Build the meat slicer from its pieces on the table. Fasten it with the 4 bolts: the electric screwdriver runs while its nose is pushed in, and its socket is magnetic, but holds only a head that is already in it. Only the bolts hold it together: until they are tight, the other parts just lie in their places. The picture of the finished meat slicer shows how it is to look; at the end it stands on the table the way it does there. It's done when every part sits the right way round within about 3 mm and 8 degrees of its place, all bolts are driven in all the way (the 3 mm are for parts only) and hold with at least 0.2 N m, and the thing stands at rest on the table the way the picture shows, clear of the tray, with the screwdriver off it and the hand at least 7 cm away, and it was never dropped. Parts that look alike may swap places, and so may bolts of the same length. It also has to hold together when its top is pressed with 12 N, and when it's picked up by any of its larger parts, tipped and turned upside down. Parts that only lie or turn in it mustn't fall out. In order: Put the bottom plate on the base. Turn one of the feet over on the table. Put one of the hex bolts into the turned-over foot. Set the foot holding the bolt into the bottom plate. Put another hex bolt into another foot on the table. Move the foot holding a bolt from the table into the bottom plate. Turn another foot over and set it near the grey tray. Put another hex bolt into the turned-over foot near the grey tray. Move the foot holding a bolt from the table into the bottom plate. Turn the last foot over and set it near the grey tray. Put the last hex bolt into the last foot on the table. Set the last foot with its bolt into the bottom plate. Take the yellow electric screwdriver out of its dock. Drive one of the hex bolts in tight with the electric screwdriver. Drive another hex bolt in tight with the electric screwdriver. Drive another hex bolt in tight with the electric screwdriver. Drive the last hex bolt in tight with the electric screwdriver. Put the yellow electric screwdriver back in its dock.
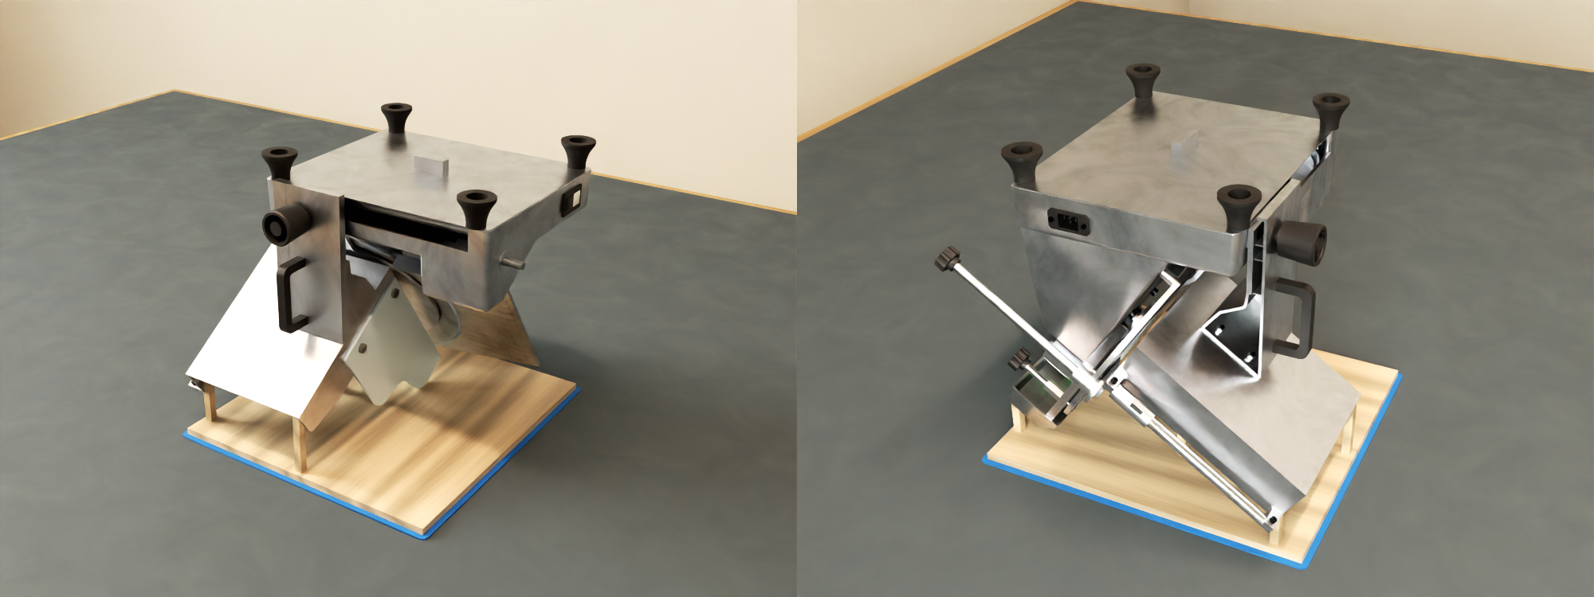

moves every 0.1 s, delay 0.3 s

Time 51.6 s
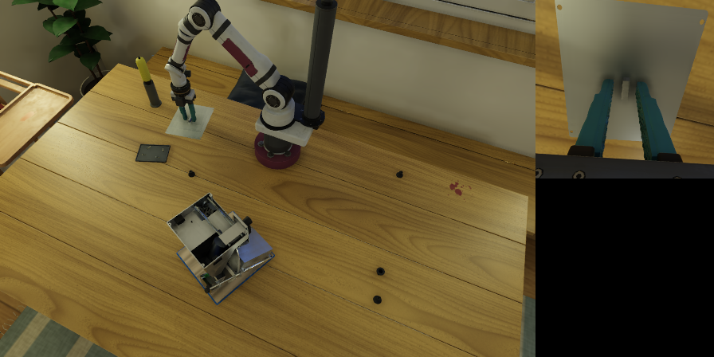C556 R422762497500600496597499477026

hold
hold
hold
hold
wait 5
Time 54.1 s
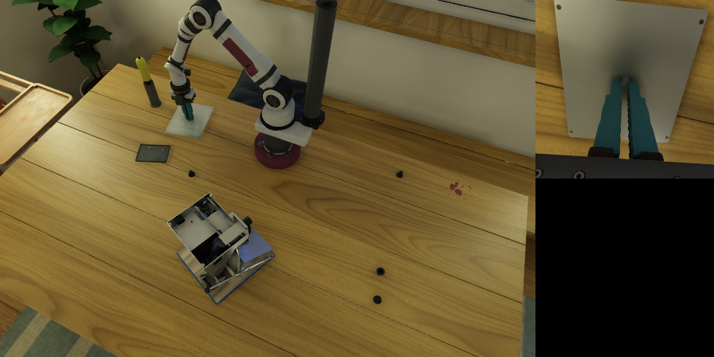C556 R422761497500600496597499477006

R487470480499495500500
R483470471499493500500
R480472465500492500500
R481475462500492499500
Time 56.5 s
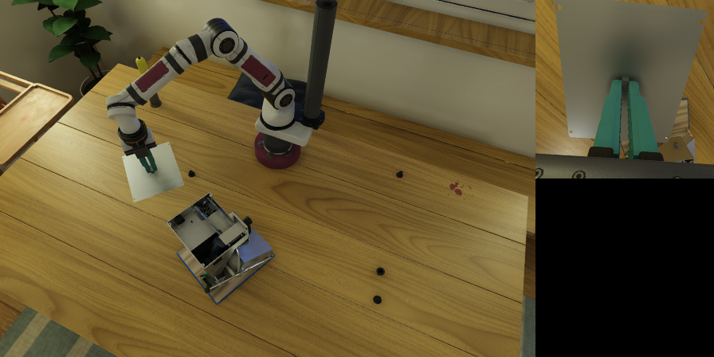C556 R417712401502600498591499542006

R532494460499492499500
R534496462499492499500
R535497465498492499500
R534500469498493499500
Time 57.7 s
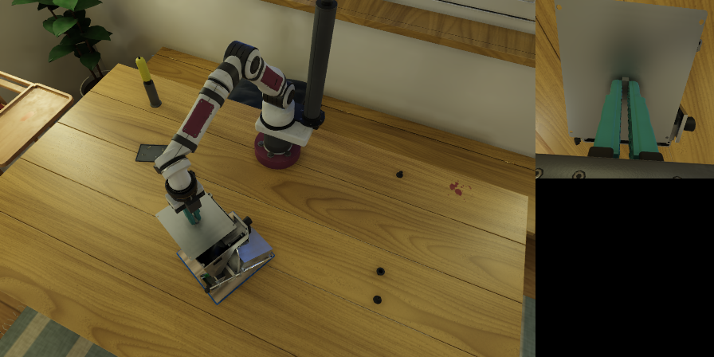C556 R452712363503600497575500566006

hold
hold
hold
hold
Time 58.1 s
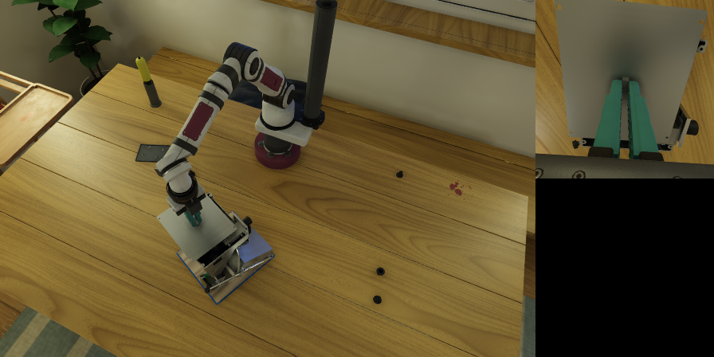C556 R452714363503600497575500566006

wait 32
R503500498
R509501496
R512502495
R513503495
R512503496500499499500
R508501497
R505500498
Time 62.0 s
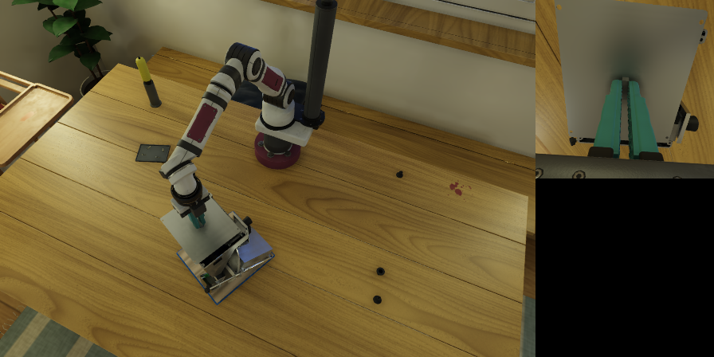C556 R455714362503600497575500566006

hold
hold
hold
hold
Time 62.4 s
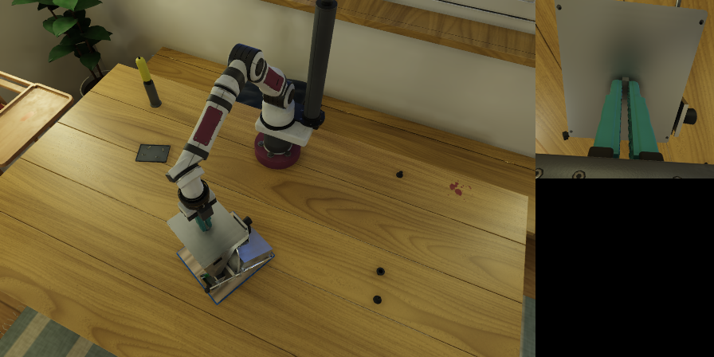C556 R459715360504600497574499567006

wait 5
R500500500
hold
R500501500
hold
R500501500
hold
R500500500500500500500
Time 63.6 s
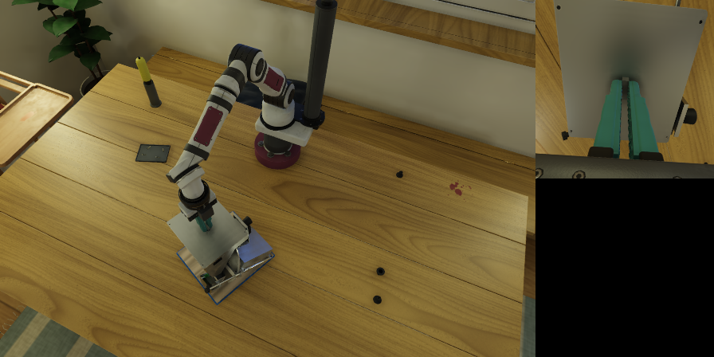C556 R459716360504600497574499567006

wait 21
R500500500500500500514
R500500500500500500508
hold
hold
hold
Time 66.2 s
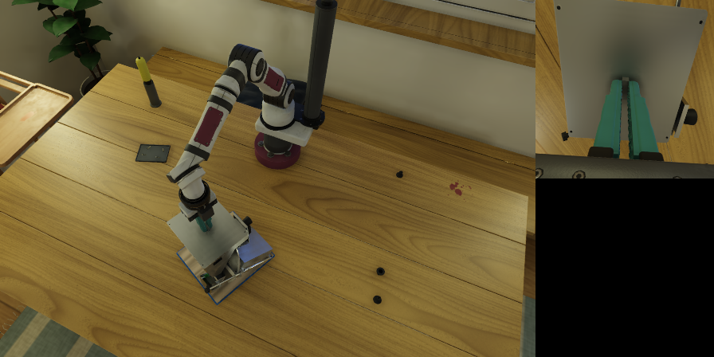C556 R459716360503600497574499567006

hold
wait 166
R500498500
R500495500
R500492500
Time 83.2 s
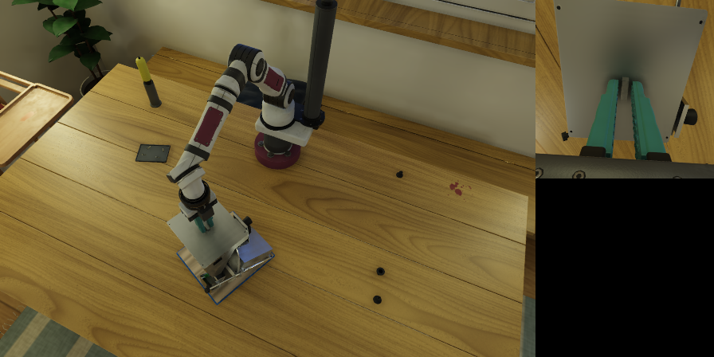C556 R459716360504600497574499567014

R500489500
R498487502501503500500
R495485505503507500500
R493486509504510501500
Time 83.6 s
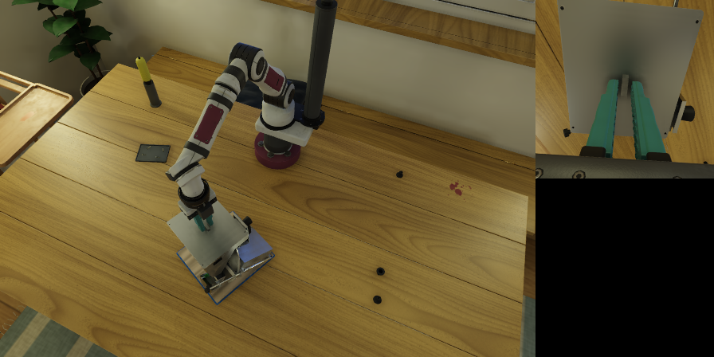C556 R459713360503600497574499567014

R491489512505513502500
R490490513506515502500
R490490514506516502500
R490491514505517503500
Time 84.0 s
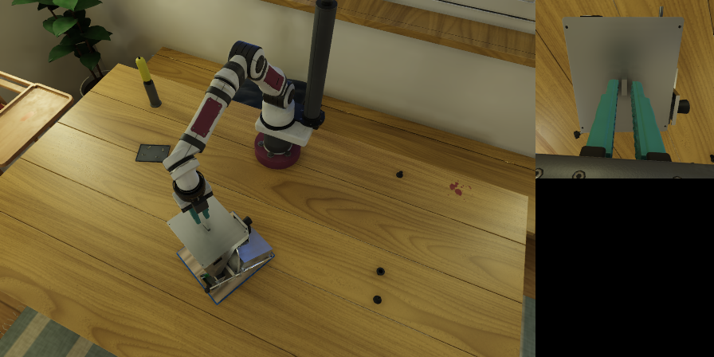C556 R457707362503600500580498560014

R491492514505517503500
R491492514506517503500
R492492513506517503500
R492493513505517504500
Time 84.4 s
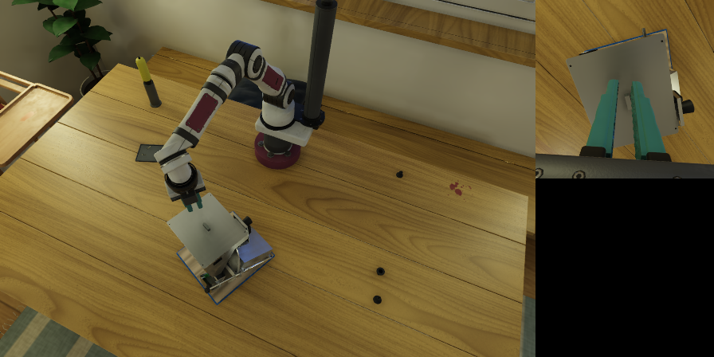C556 R453703368500600509594497535014

R492493513505517504528
R493493512505517504500
R493493512505517504500
R493493512504517504500
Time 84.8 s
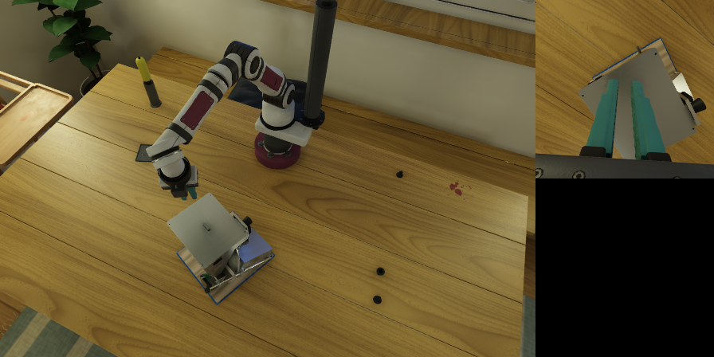C556 R450700372498599516599500512014

R493493511504517504500
R494493511504517505500
R494494511504517505500
R495495510504517505500
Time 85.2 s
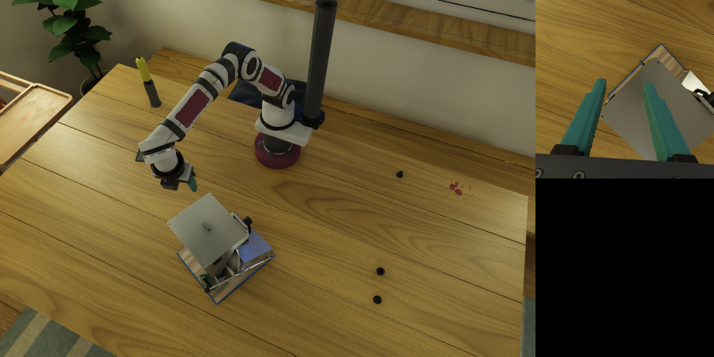C556 R446696376497597523598507483042

R495496510504517505500
R495497510504517505500
R495498509504517505500
R495499509504517506500
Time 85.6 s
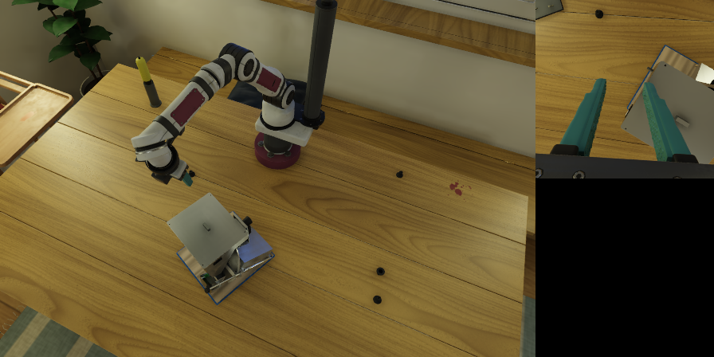C556 R443694380497596529591515461042

R496499509504516506500
R496500509504516506500
R495500509503517506500
R495501508503517507500
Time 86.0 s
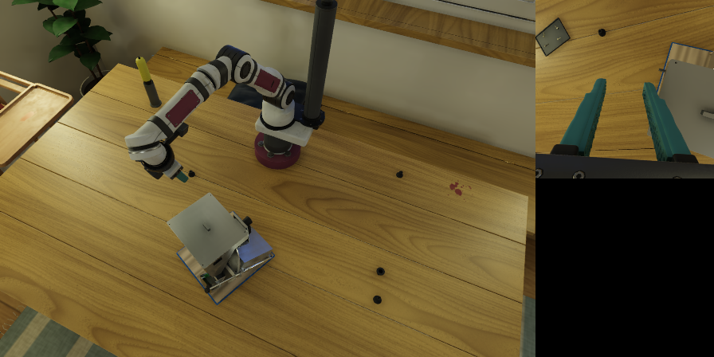C556 R439694383498593536574526438042

R495502508504516507500
R495503509504516506500
R495504508504516506500
R495505508504516507500
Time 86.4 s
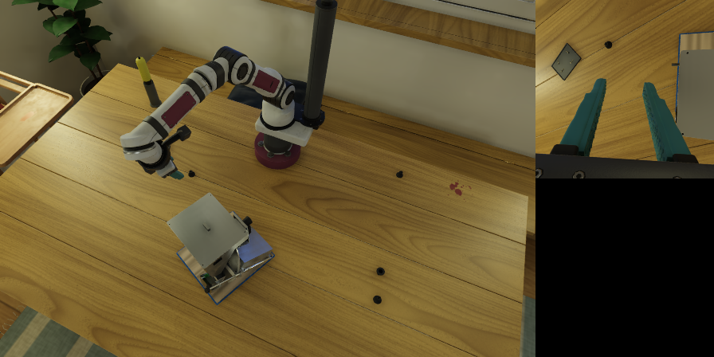C556 R436694387498591541553536423042

R495505509504516508500
R495506509504516508500
R495507509504515507500
R495507508505515508500
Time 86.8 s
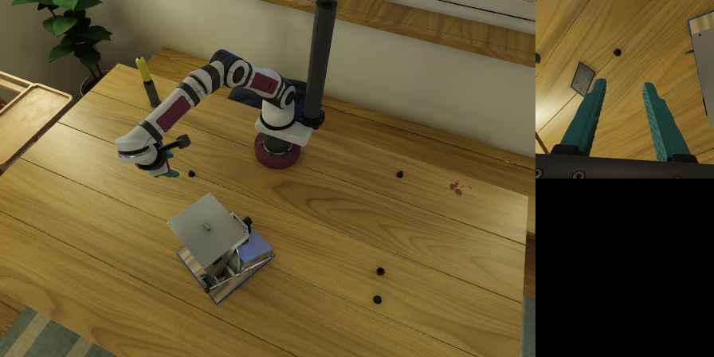C556 R433697390500588547528545415042

R495508508505515508500
R495509508505515508500
R495509509505515509500
R495510510505515509500
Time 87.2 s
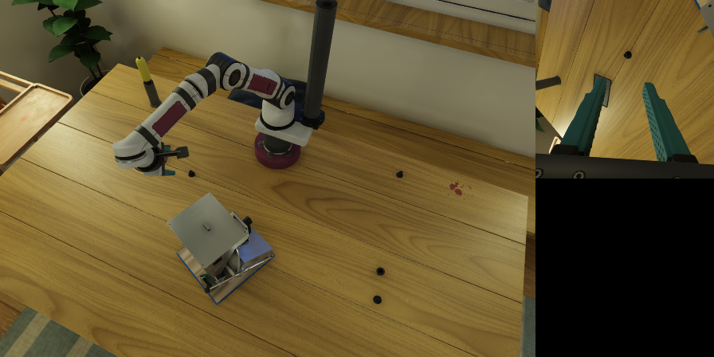C556 R430699394502585552505552415042

R495512510505515509500
R495513509505515509500
R496513509505514509500
R496514511505514510500
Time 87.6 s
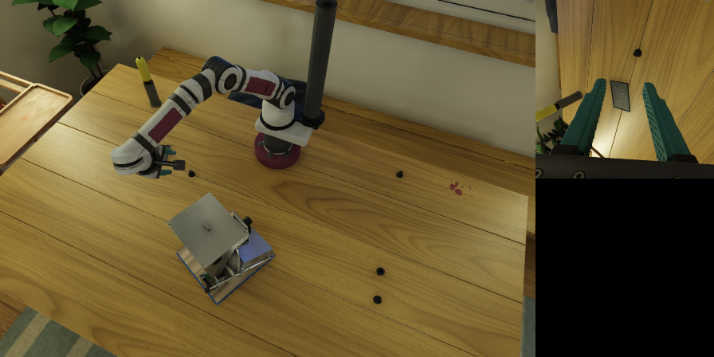C556 R426705399504581559475558422042

R495515512505514510500
R496516511506514510500
R497517511506513510500
R497518512505513510500
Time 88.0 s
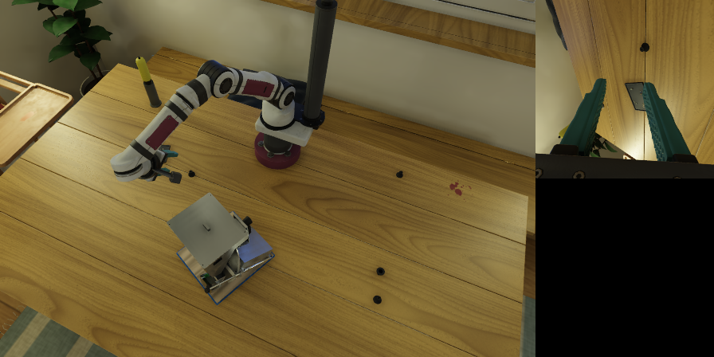C556 R423711404507576564450558436042

R497519513505513511500
R498519512505513511500
R499519512505513511500
R499520512506513511500
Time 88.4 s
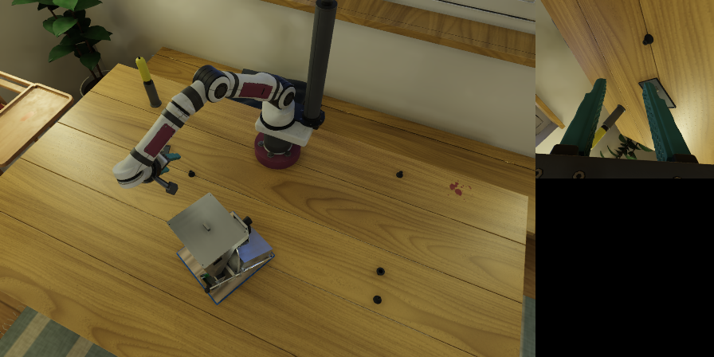C556 R421718410509572569430554453042

R500520513506513511500
R500521513505513512500
R501521513505512512500
R502521514505512512500
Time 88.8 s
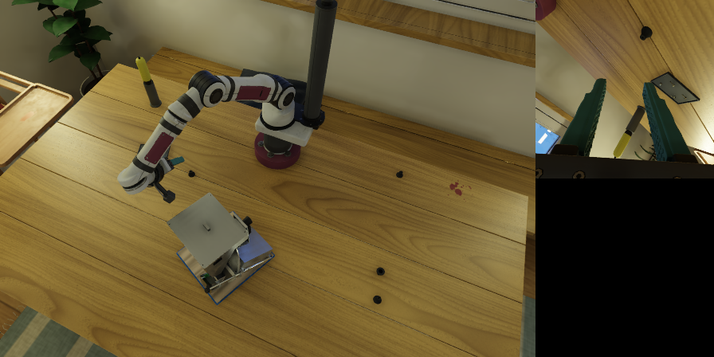C556 R420725416512567573416546471042

R502520514505513512500
R502521514505513512500
R503523513505512512500
R505522513505511511500
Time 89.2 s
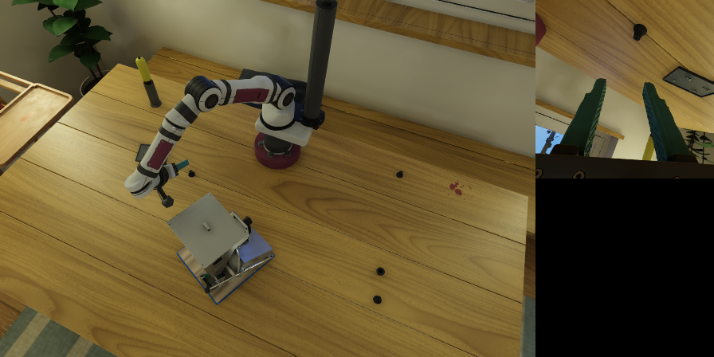C556 R421735424515563576404529495042

R505520512504510510500
R504519510503509509500
R504517507502507507500
R503514505502504504500
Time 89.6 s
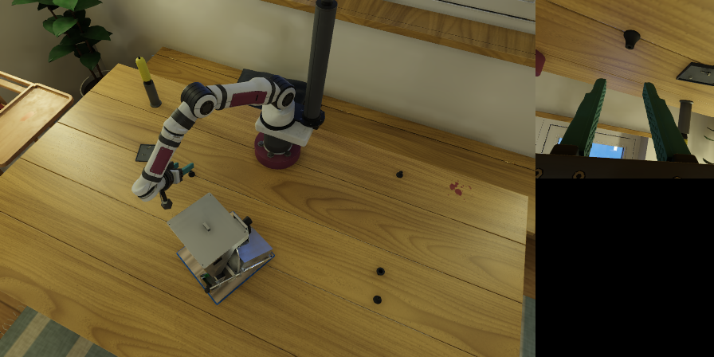C556 R422744431519559579402511515042

R502511503501502503500
R501507501
hold
hold
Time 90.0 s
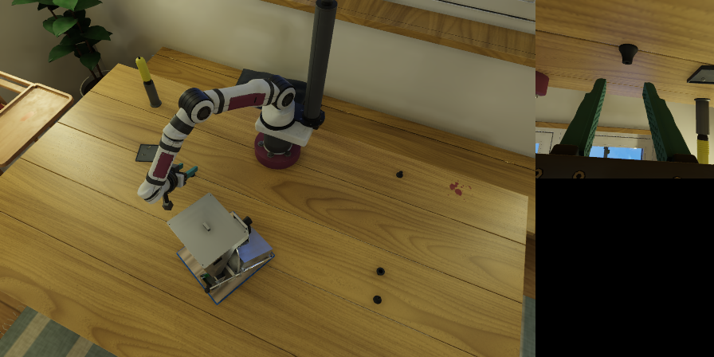C556 R424750434521558579403502524042

R500500500
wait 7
R500501500
R500504501
R500508503
R501510503
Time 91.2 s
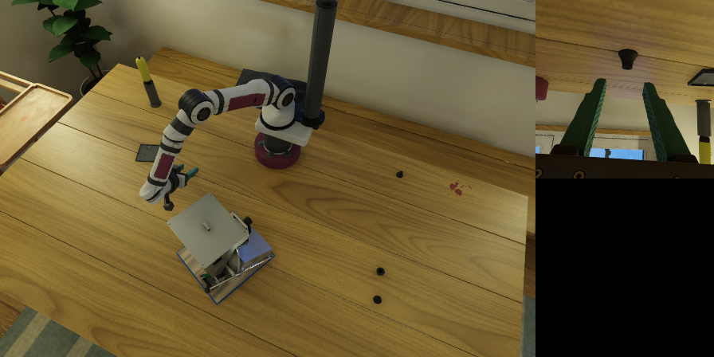C556 R424752434520558579403501525042

R501510503
R500508503
R500506502
R500505501
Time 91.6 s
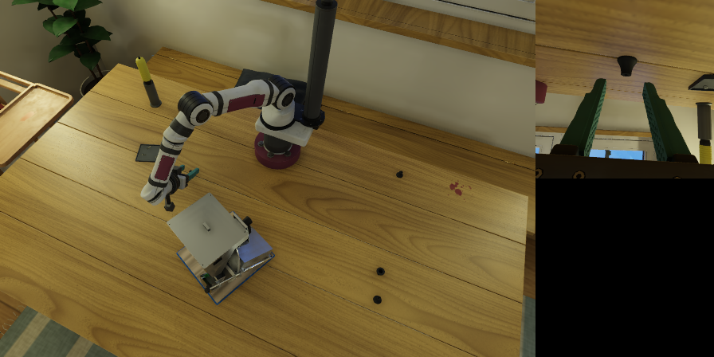C556 R424754435520558579403501525042

hold
hold
R500500500500500500460
R500500500500501500460
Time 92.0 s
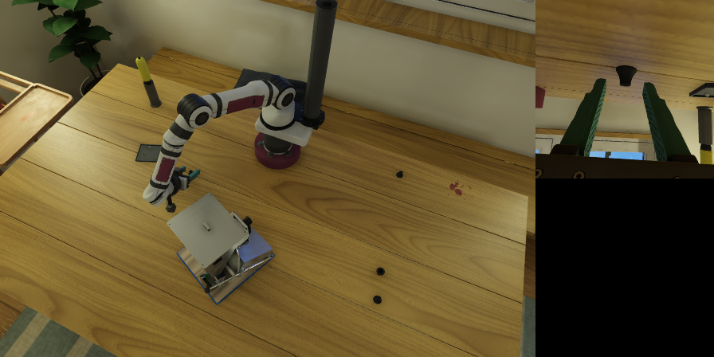C556 R424758436520558579403501525042

R500500500500500500460
R500500500500500500500
hold
hold
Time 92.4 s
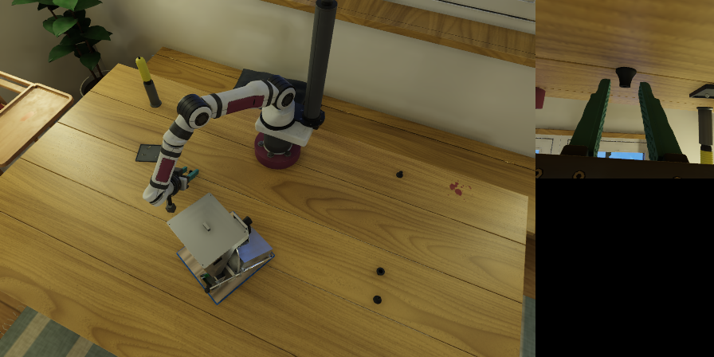C556 R424758436521558579403501525025

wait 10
R500498500
R500493500
R501490500499500499500
R503490501497501496500
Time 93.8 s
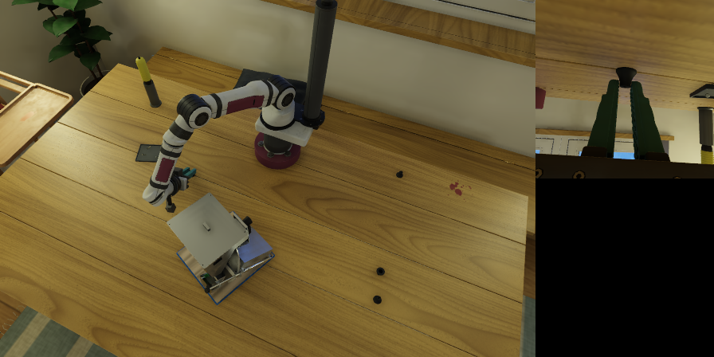C556 R424758436521558579403501525013

R505492501494502493500
R507496501491502490500
R508499500489502489500
R508500499487502489500
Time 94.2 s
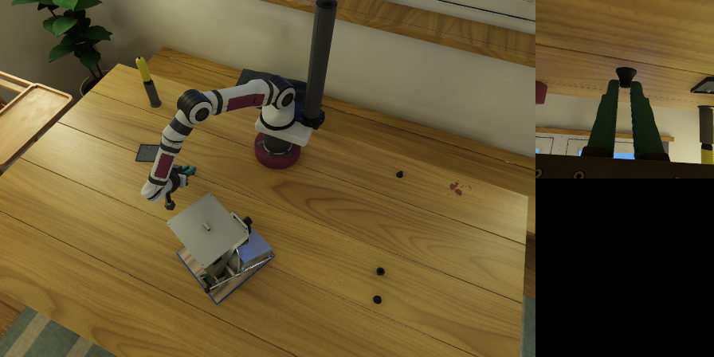C556 R425755436523559577403504525013

R507501498486502490500
R507502497486502491500
R505502496485502491500
R504501495484502492500
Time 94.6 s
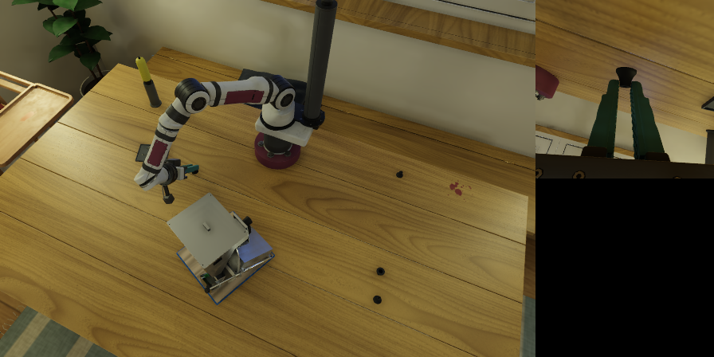C556 R428754437534567566406523526013

R503500494483502493500
R502501494483501495500
R500501493483501496500
R498500492482501497500
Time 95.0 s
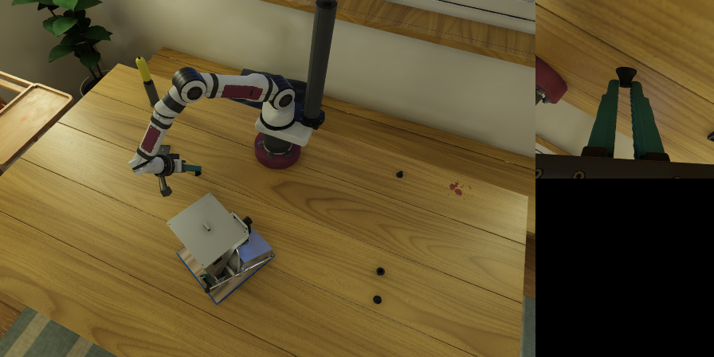C556 R431756435546575549411541521013

R496499492482502499500
R494498492482502500500
R493498492482501501500
R491497492482501503500
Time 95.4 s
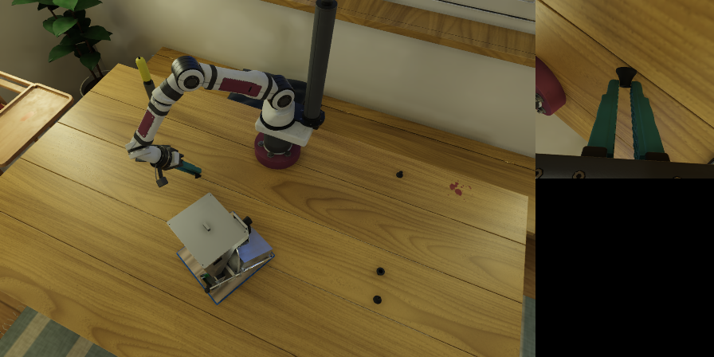C556 R431757432551581530414550511013

R488497493483501504500
R486497494483502505500
R484496495483502507500
R482496496484502509500
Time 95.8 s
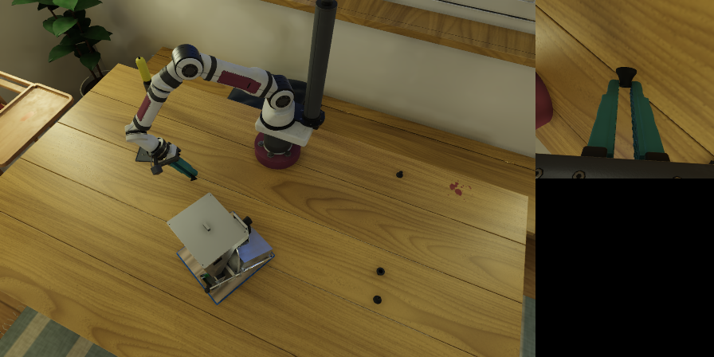C556 R428756428551586505414551499013

R480497498485502510500
R478497500486502511500
R476497502488503512500
R475499504489503513500
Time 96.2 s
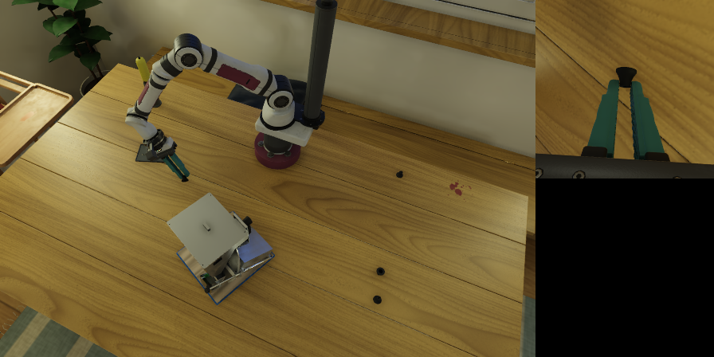C556 R420754425541589478409539488013

R475502507490503514500
R475507509492504514500
R480512509495504512500
R487518508497503508500
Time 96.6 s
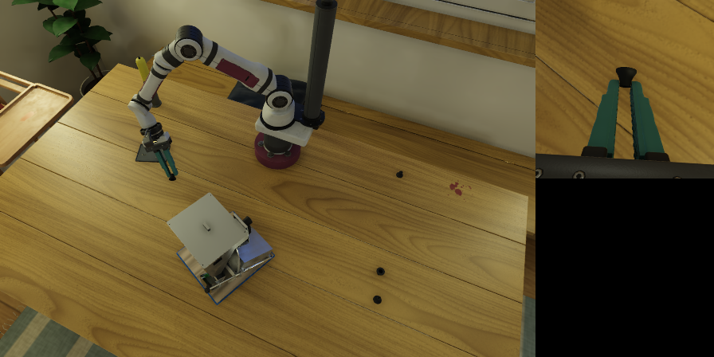C556 R410753426524588459403520485013

R494519506499501504500
R497514502
R499508500
R500505500
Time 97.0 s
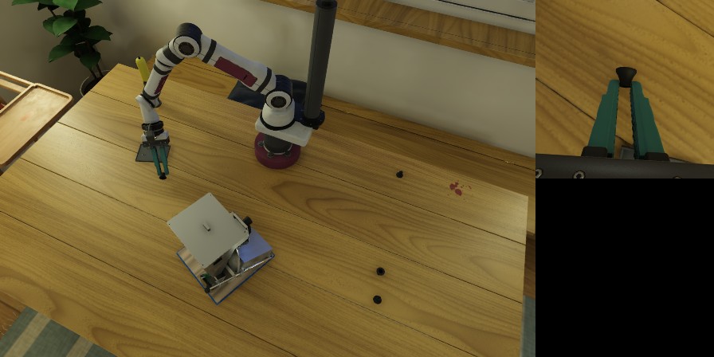C556 R401757429507586450401502489013

R500503500
hold
hold
hold
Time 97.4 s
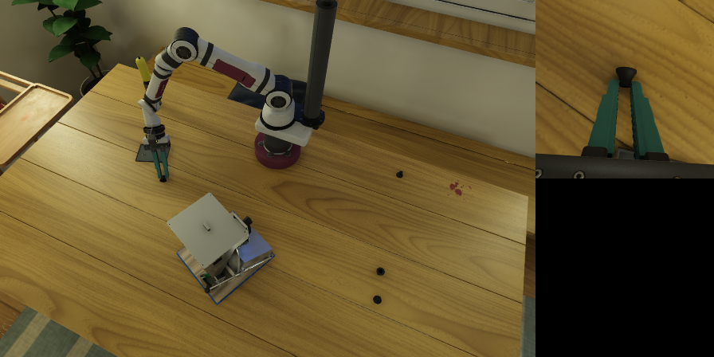C556 R400762430506586450401501489013

hold
hold
hold
R500500500500500500525
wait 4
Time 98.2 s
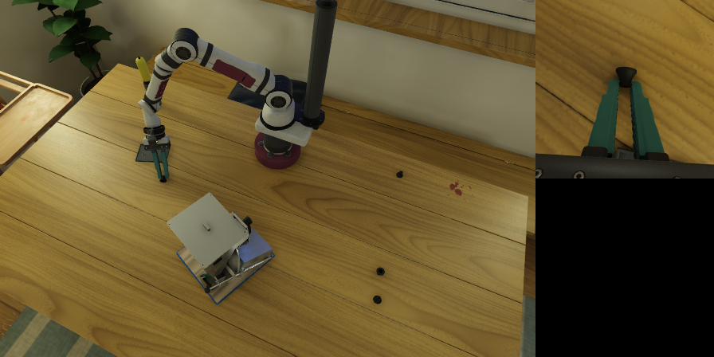C556 R400762430506587450401501489013

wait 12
R501500500501500501500
R501500500504500501500
R500499499508500501500
R500499499512500501500
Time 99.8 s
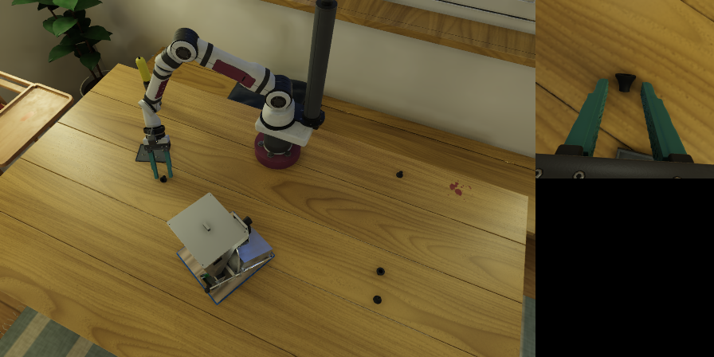C556 R400762430506587450401501489038

R500498500515501501500
R500498499517500501500
R500498499518500501500
R500498499519500502500
